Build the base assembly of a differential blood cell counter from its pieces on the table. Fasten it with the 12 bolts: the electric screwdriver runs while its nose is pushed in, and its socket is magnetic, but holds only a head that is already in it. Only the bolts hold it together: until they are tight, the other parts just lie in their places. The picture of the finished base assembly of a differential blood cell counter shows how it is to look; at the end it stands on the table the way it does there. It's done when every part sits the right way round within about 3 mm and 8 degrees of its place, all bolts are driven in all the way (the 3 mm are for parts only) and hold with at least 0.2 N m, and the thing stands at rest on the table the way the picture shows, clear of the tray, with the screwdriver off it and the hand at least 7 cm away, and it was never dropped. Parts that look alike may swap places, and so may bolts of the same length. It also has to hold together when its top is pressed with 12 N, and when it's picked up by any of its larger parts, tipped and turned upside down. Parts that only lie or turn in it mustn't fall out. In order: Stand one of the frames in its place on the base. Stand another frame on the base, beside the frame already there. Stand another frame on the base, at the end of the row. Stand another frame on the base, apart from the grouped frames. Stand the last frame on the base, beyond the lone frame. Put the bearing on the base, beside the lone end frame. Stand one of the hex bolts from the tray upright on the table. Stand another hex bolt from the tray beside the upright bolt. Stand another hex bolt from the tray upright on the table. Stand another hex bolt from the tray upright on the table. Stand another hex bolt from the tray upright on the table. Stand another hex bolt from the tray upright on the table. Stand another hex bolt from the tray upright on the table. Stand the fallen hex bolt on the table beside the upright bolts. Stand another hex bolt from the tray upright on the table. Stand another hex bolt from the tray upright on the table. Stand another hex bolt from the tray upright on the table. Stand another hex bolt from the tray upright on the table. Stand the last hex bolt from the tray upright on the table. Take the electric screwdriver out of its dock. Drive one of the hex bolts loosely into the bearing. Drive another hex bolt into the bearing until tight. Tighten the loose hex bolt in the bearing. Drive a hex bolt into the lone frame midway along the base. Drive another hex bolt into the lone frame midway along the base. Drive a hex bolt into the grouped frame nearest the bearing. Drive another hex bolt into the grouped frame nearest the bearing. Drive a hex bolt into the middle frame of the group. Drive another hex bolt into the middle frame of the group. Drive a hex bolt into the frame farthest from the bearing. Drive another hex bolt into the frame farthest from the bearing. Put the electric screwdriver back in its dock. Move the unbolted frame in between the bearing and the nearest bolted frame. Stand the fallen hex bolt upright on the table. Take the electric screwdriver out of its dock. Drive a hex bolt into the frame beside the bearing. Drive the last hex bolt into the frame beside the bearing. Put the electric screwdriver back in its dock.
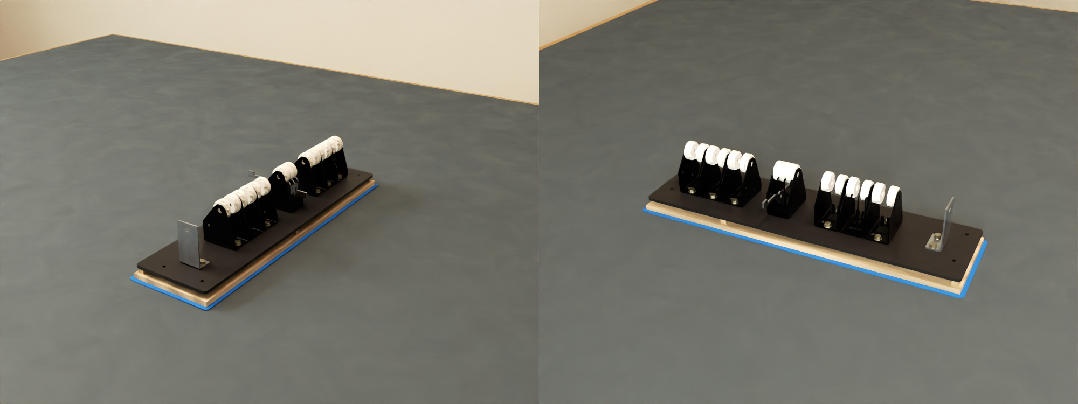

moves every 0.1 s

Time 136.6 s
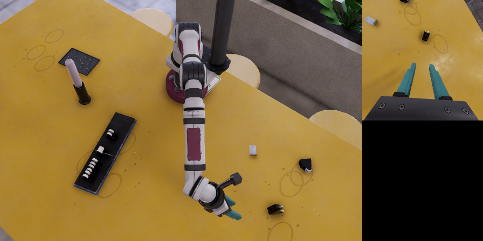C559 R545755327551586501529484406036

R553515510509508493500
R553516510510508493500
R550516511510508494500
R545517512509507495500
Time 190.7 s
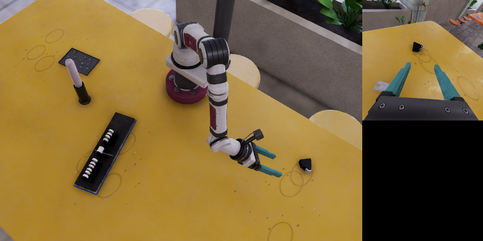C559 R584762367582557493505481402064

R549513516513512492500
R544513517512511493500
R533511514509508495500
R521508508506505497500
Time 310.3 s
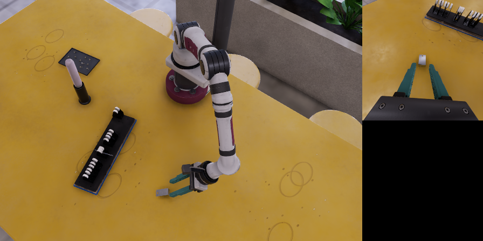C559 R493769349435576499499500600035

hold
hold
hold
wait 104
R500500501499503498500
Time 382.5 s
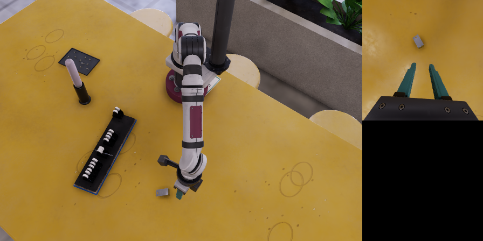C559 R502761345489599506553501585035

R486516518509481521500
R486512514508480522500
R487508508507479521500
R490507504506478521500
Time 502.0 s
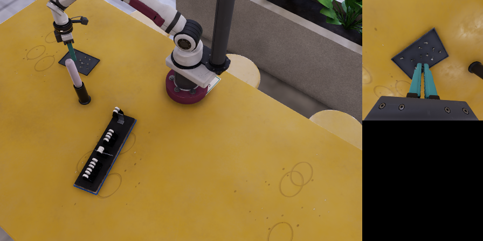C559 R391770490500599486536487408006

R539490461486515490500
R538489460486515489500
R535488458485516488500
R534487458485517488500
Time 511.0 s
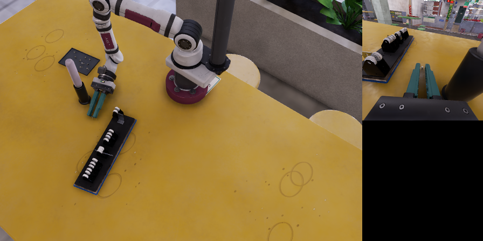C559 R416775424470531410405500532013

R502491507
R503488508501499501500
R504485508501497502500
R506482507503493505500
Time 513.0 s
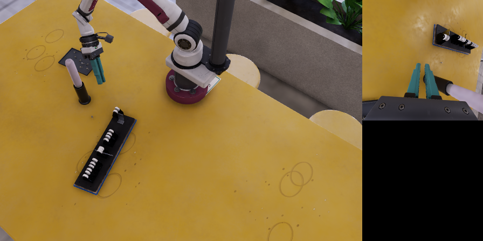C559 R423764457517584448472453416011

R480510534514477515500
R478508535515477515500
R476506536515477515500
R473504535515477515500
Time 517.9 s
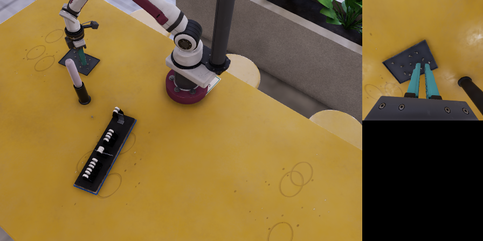C559 R400771487495600497550500413011

R507507504500502500500
R508509504500502500500
R506509504
R503508502500501499500
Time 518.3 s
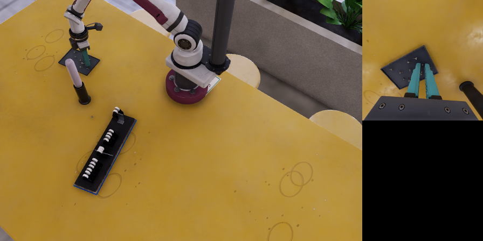C559 R403775489495600497548500412011

R501506501
R500504500
R500502500
hold
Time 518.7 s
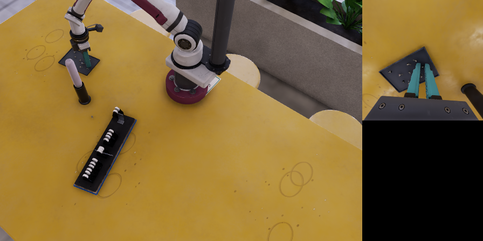C559 R403777489496600497547499412011

hold
R500500500500500500489
hold
hold
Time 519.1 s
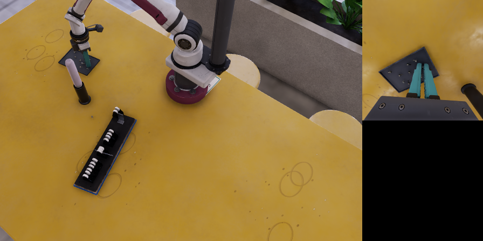C559 R403777489496600497547499412006

hold
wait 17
R500498500
R501493498499501500500
R504487495498503499500
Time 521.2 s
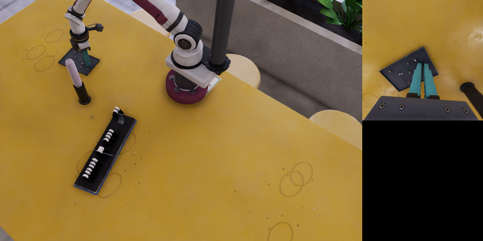C559 R403775489495600496546499411006

R513484487494508495500
R522484478490514491500
R528484468487518488500
R530484462485520486500
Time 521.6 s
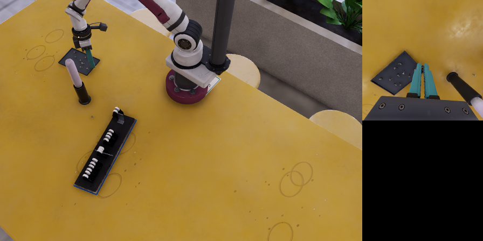C559 R412768479505598483526482405006

R531484460484522485500
R531483460484522484500
R529482461485522484500
R526483462485522484500
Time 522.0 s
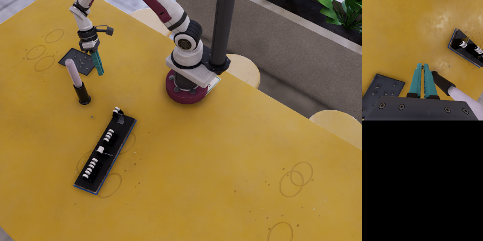C559 R424761463516591461491462408006

R522485462485522484500
R519487461485522484500
R514488462485522484500
R510489464486522484500
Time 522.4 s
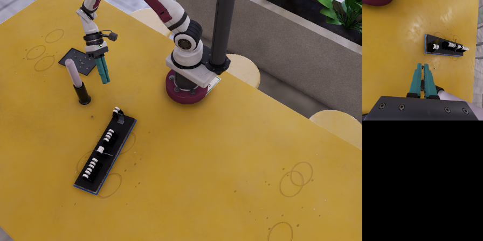C559 R431756448519577439455451425006

R508490465486522484500
R507492466487522484500
R504494469487522484500
R501497471487522483500
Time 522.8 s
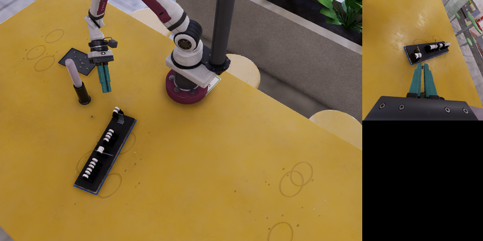C559 R433753435513561422425454452006

R497501474487522483500
R494504476488523484500
R492509480488523484500
R489513484489523484500
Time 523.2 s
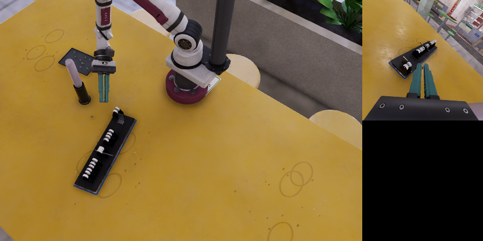C559 R431755425499545411406469485006

R487518488489523484500
R486523490490524484500
R485528493490523485500
R485531496492522486500
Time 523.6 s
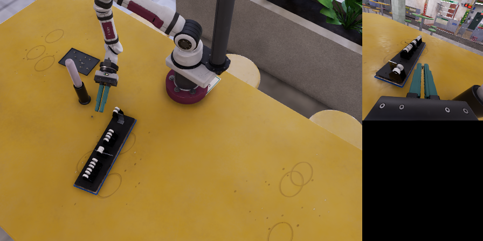C559 R425765421480534408402490518006

R488531498494517489500
R493528500497511493500
R497521501499506497500
R499514501
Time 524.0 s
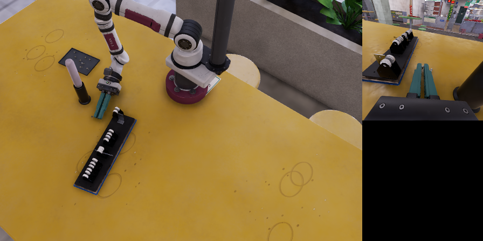C559 R422775421470531410405500532006

R500508501
R501504501
hold
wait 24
R501502501501499500515
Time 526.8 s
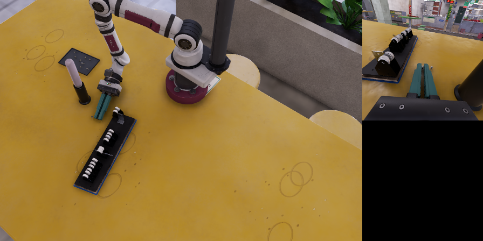C559 R422776421469531410405500532006

R501502501501499500507
hold
hold
R501501500501500499500
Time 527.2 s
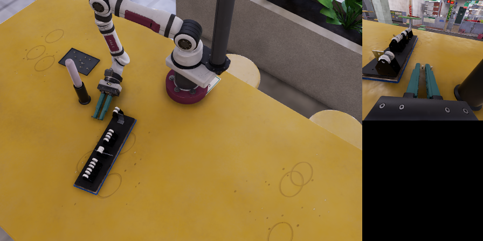C559 R422776421469531410405500532013

R501500501
R502497503
R502493507
R502489509
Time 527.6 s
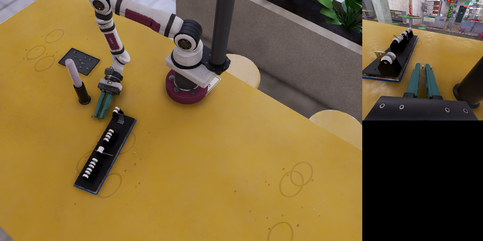C559 R422774423469532410405500532013

R502485508500499500500
R503482506500497500500
R507475505502492499500
R511469505504487499500
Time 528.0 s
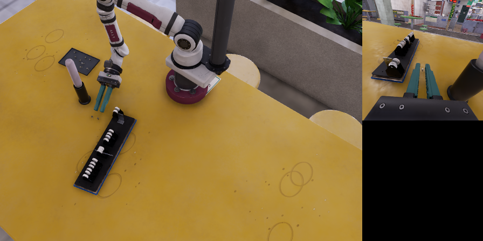C559 R424767426474533409404500528013

R515467507506482498500
R517469511509480498500
R517475519513479498500
R514483527517478498503
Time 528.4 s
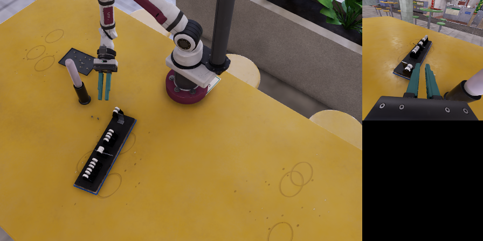C559 R431754430498546411400501502013

R508491535520479499500
R502498540522481501500
R497505545523484502495
R492510548523487503500
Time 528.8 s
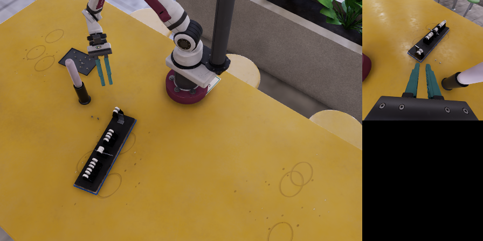C559 R433753446519570431403503477016

R486513549523489505500
R482515549523490506500
R478516549523492507500
R474516548522493507500
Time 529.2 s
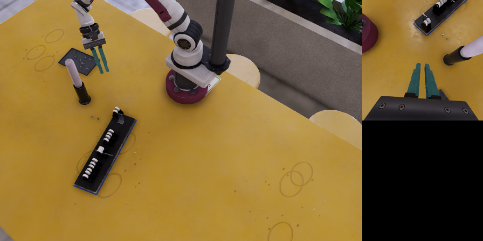C559 R426759466520589458406505465011

R471515548521494509500
R470515548520495510500
R469514546520496511500
R468514544519496511500
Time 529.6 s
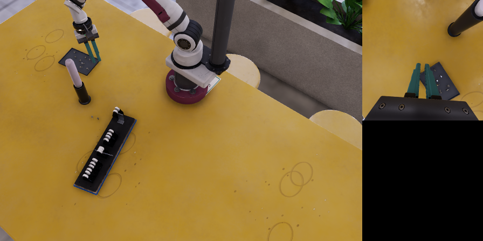C559 R414764485511598485408504460011

R469514538517497510500
R471515531514498509500
R480512519509498507500
R490509509505499504500
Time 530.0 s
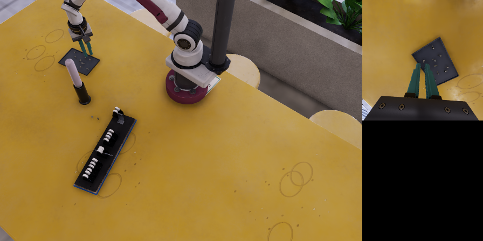C559 R404770498500600503410501457011

R496505503
hold
hold
hold
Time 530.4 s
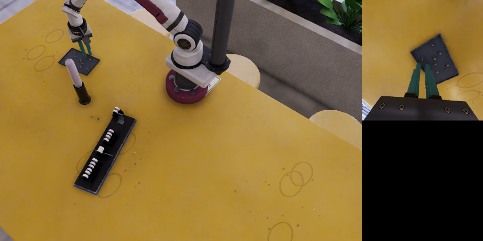C559 R403771499498600505410501457011

hold
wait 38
R501501498
R503504496500499500500
R505507493
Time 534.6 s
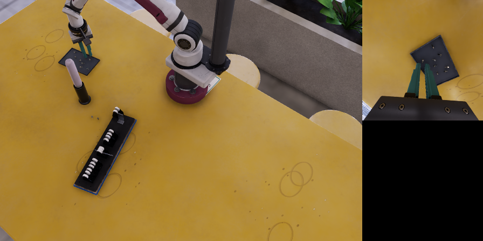C559 R403772498498600505410501457011

R506509490500499500500
R505509491500499500500
R503509494500499500500
R501507497
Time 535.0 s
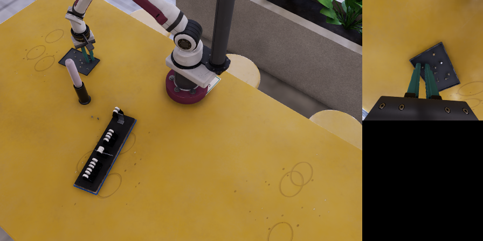C559 R405776495498600506410501455011

R500505499
hold
R500501500
R500501500500500500489
hold
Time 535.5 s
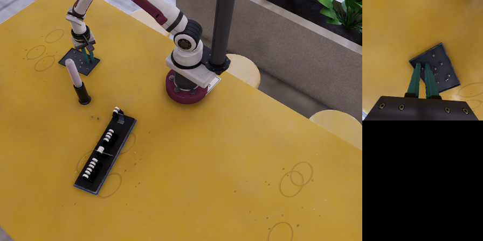C559 R405777495498600505411500455011

hold
hold
hold
hold
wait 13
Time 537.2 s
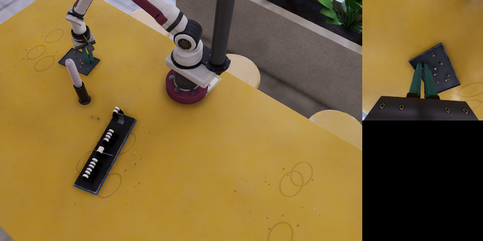C559 R405777494498600505410500455006

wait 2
R501499500
R501493499
R503486497499500499500
R510480490496501496500
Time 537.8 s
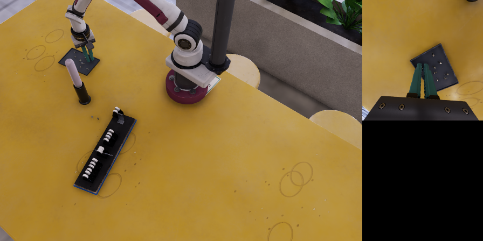C559 R406773494499600504410501455006

R519478482492503493500
R528483471487504490500
R533491463483505488500
R534498457480506488500
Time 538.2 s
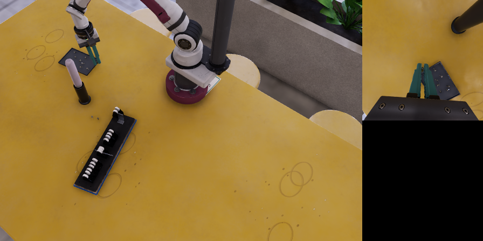C559 R417767481511598486408505460006

R533502453479507488500
R530502450477507489500
R527501447476508490500
R522499445475510492500
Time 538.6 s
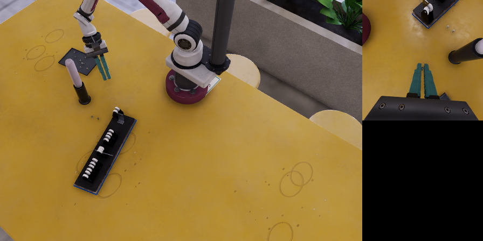C559 R429768461522587456405508468006

R516497445475512493500
R510496449474513495500
R503496453474515497500
R494497458475517499500
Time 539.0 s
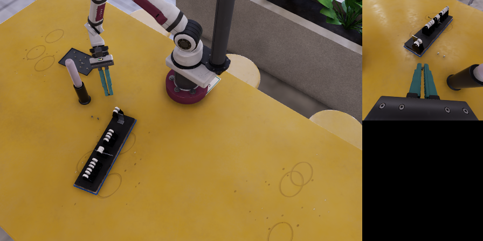C559 R432766440516565426401505484006

R487497462477519500500
R481499469479520502500
R477501476481522503500
R473505485484523504500
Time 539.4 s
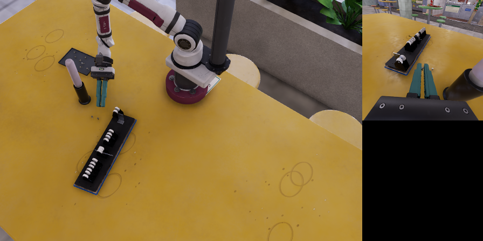C559 R424766428491542409401502511006

R474508492488523505500
R481514498493517504500
R489517501496511502500
R495516501
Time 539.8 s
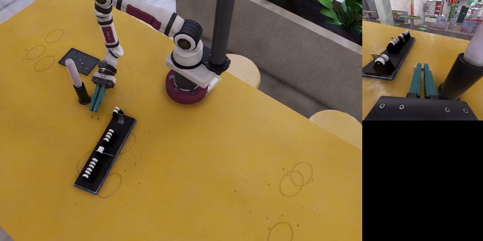C559 R417772427471531410405500531006

R499512501
R500508501501501500500
hold
R499502500
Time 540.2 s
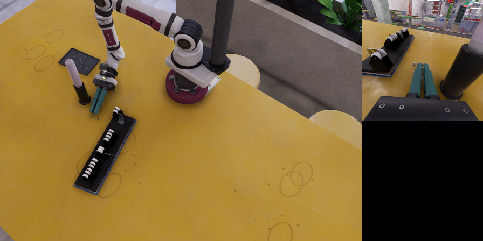C559 R417774427470532410405500532006

hold
R500500500
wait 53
R500500500500500500514
R500500500500500500507
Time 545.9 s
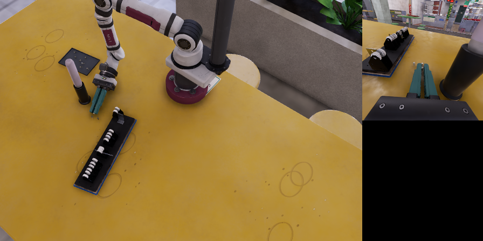C559 R417775427470532410405500532006

hold
hold
hold
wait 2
R500499501
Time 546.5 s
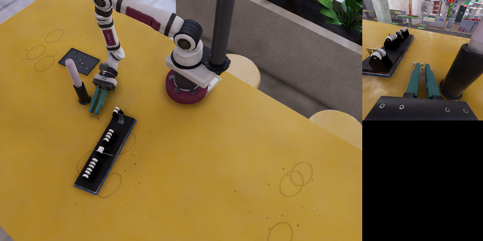C559 R417775427470532410405500532013

R501497502
R502494505
R503490507
R504486508500499501500
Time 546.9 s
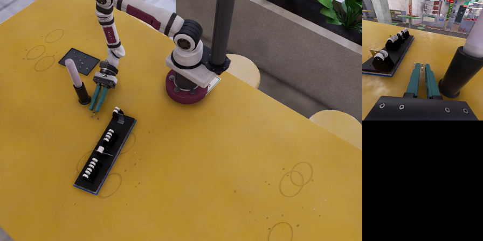C559 R418772429470532410405500532013

R505484506501497503500
R508481504503494508500
R513479501505489514500
R515479499507485519500
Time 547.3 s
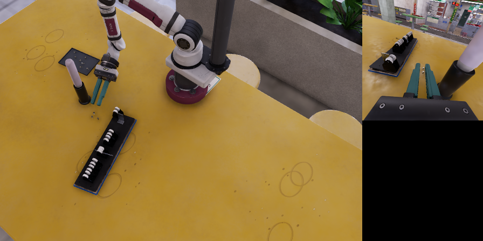C559 R421764431473533410404488524013

R516481498508483521503
R515483498508483522500
R514485499508482522500
R514487500508482522495
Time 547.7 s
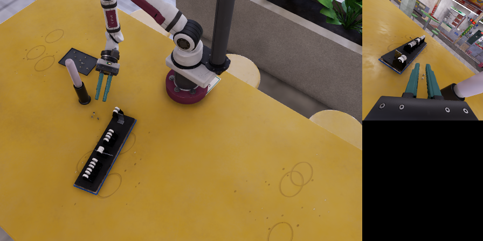C559 R427757431484538409409458499016

R513488502507482521500
R512490503507481521500
R510492505507481521500
R509493506506481522500
